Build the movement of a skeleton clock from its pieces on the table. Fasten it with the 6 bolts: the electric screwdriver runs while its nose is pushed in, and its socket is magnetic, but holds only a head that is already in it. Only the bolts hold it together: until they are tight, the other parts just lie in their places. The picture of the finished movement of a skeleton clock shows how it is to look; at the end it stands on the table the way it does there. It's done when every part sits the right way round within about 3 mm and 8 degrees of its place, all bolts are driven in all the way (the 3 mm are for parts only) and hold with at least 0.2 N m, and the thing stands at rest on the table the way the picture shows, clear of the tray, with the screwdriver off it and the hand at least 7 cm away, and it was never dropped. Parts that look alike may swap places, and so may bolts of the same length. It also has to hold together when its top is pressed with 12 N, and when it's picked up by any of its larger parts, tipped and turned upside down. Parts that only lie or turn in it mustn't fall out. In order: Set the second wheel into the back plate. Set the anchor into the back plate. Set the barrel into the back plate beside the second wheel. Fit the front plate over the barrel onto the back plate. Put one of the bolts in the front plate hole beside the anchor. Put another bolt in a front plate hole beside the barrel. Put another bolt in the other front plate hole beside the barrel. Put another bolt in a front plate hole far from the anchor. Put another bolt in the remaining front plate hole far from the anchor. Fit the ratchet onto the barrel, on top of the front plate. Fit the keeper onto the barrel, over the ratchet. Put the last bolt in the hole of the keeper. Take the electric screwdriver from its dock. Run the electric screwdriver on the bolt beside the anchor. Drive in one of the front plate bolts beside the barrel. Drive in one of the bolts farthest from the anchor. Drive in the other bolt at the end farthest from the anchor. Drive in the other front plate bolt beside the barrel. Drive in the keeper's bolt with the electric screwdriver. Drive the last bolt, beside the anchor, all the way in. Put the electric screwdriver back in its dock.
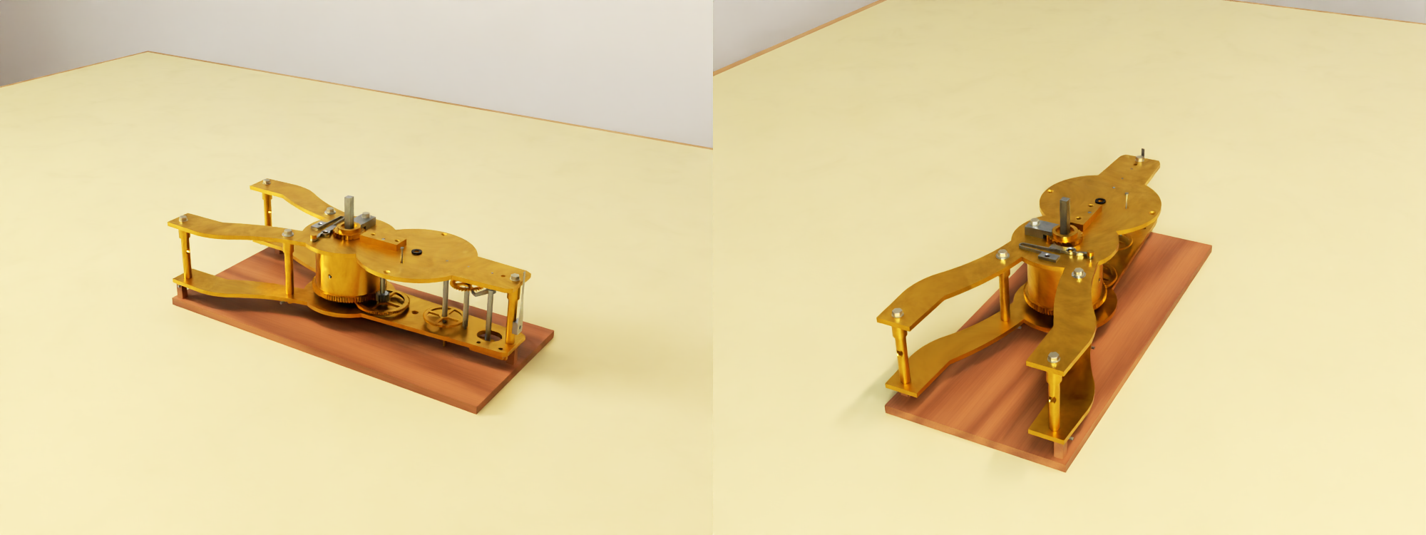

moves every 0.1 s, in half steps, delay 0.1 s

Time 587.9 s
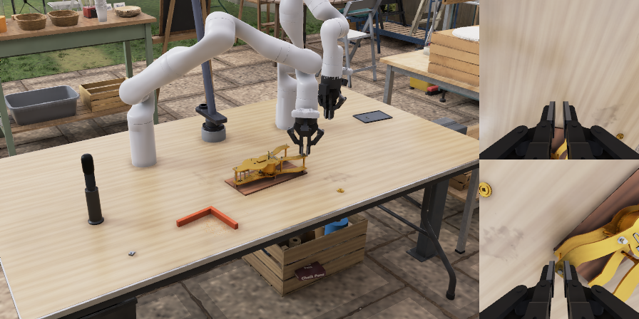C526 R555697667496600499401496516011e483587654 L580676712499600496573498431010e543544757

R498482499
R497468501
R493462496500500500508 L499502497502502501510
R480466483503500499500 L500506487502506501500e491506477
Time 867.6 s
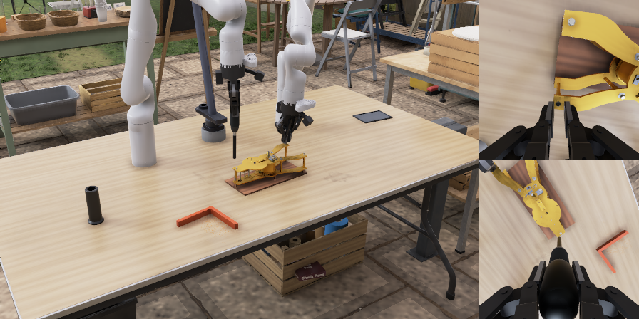C526 R497648647503600497504497400034e430543688 L539690693487599511427498431013e556553734

L502510501
L500506500
hold
hold
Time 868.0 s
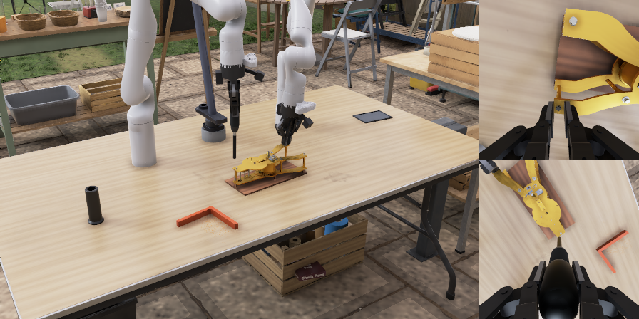C526 R497648647503600497504497400034e430543688 L539692693487599511427498431013e556554732

hold
L500502500500500500487
hold
hold
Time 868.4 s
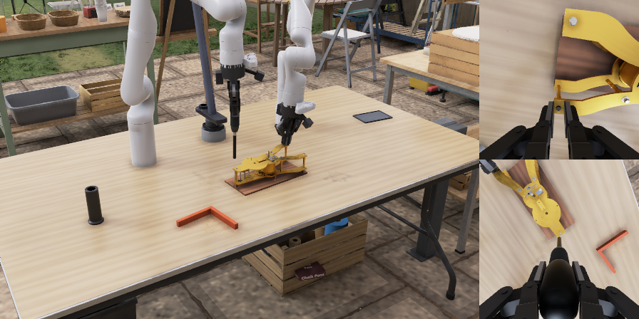C526 R497648647503600497504497400034e430543688 L539692693487599511427499431005e556554732

hold
hold
hold
hold
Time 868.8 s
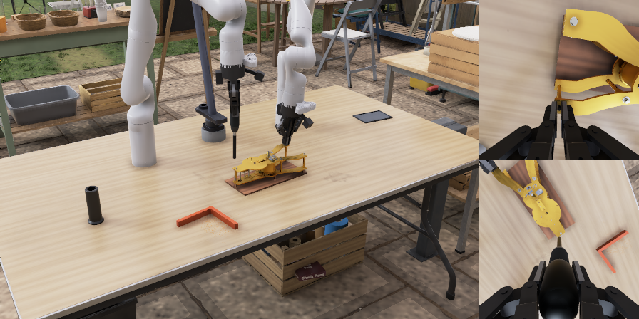C526 R497648647503600497504497400034e430543688 L539692693487599511427498431005e556554732

hold
hold
hold
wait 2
L498500499496500498500
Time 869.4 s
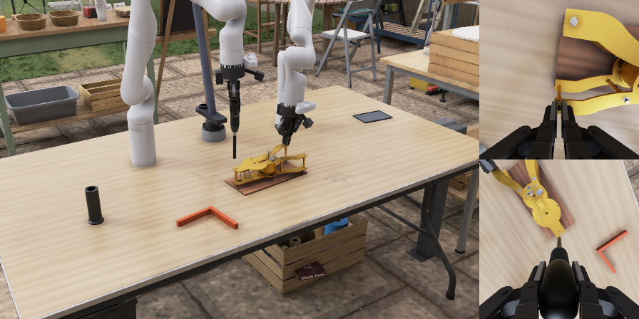C526 R497648647503600497504497400034e430543688 L539692693487599511427498431005e556554732

L498500499496500495500
L498498499494500495500
L500498500494500495500
L500496500492500494500
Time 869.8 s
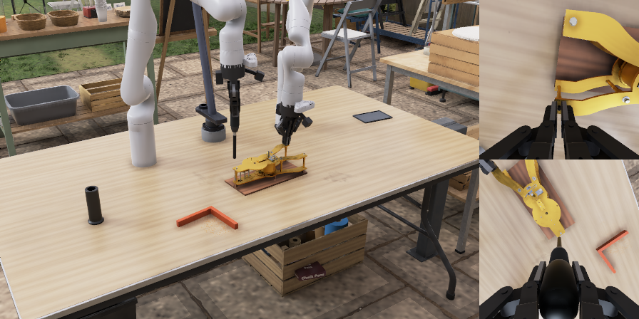C526 R497648647503600497504497400034e430543688 L539692694490599508427498431005e554552735

L499496502490500493500
L499498502490500493500
L497498501491500491500
L497498501491500491500
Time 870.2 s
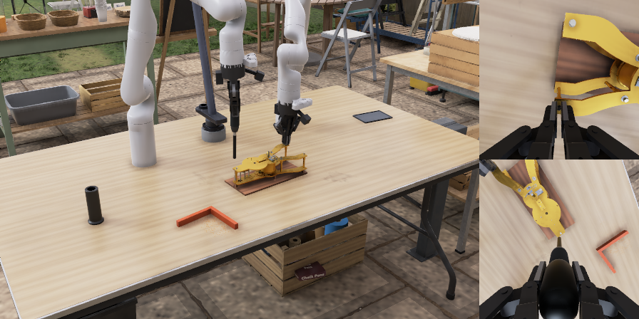C526 R497648647503600497504497400034e430543688 L539692694495600502427498431005e550551738

L499500502491500491500
L499500502491500491500
L499500502491500491500
L499500502490500493500
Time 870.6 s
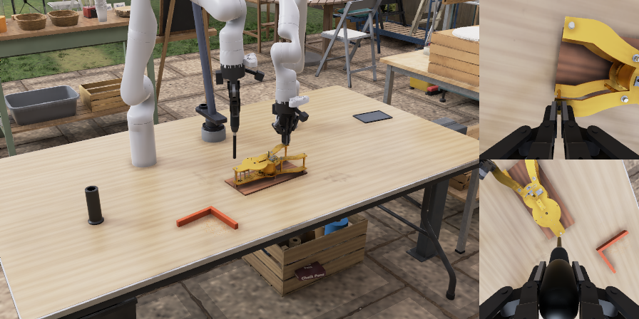C526 R497648647503600497504497400034e430543688 L539692694500600497427498431004e547550740

L499500502492500494500
L502500501494500495500
L502500501494500495500
hold
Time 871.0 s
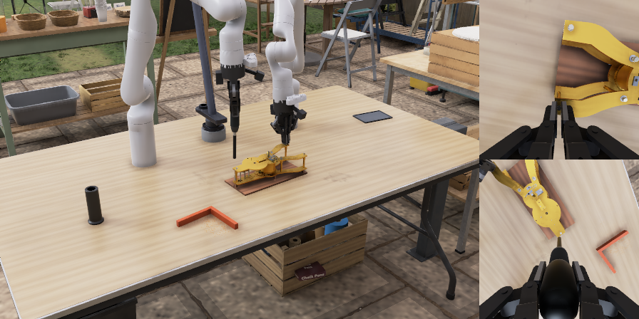C526 R497648647503600497504497400034e430543688 L538692694505600492427498431004e543549743

hold
hold
hold
hold
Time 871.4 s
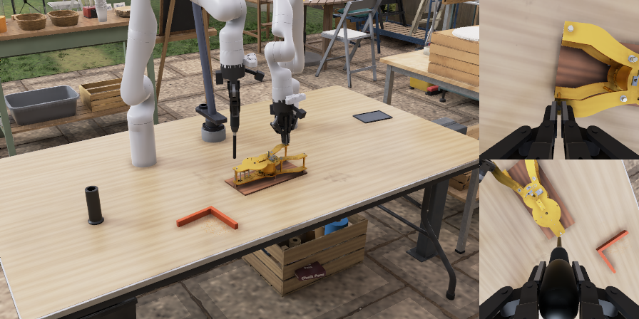C526 R497648647503600497504497400034e430543688 L538692695505599490427497432004e542548743

hold
hold
hold
hold
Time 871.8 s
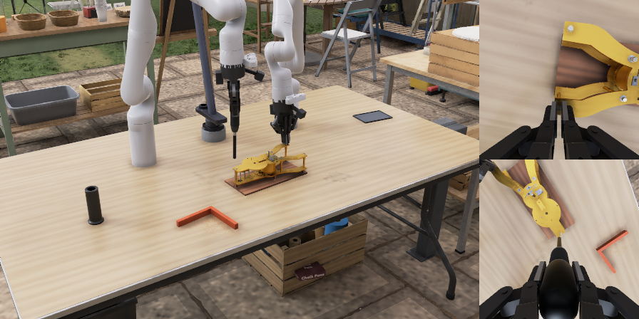C526 R497648647503600497504497400034e430543688 L538692695505599490427497431004e542548744

hold
hold
hold
hold
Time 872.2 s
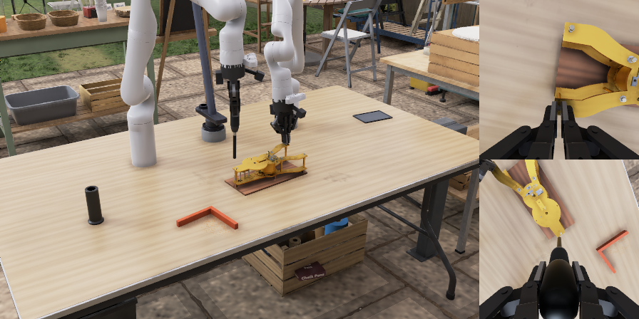C526 R497648647503600497504497400034e430543688 L539692694506599489427497431004e542548744

hold
hold
hold
hold
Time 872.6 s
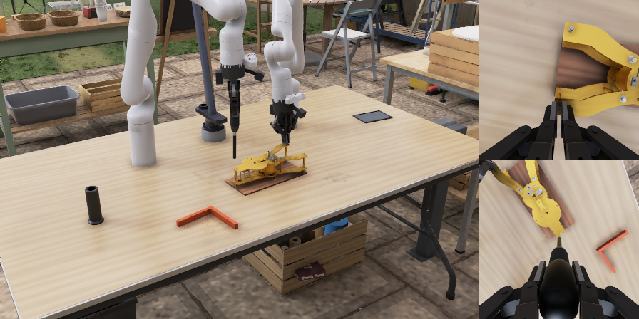C526 R497648647503600497504497400034e430543688 L539692694506599489427497431004e542548744

hold
hold
hold
hold
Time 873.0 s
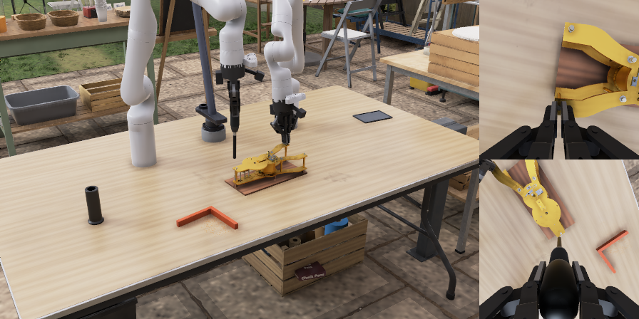C526 R497648647503600497504497400034e430543688 L539692694506599489427497431004e542548744

hold
hold
hold
hold
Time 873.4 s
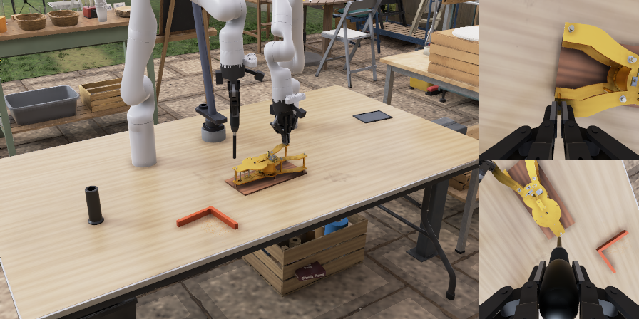C526 R497648647503600497504497400034e430543688 L539692694506599489427497431004e542548744

hold
hold
hold
hold
